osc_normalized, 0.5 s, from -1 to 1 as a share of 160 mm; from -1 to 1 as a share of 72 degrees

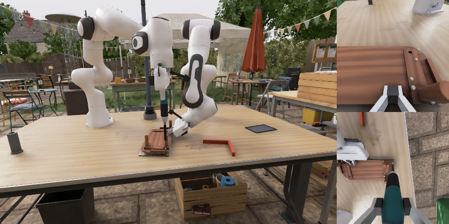R 605 41 268, 0 1 -100, 97 -23 0, 31. L 394 94 34, -21 -83 -52, -97 24 -1, 0. Camera 1301 -38 380, -96 13 -25, 14 99 -3

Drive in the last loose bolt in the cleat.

[0.004, -0.001, -0.075, 0.000, 0.000, -0.082, 0.46, 0.000, 0.000, 0.000, 0.000, 0.000, 0.000, 1.00]
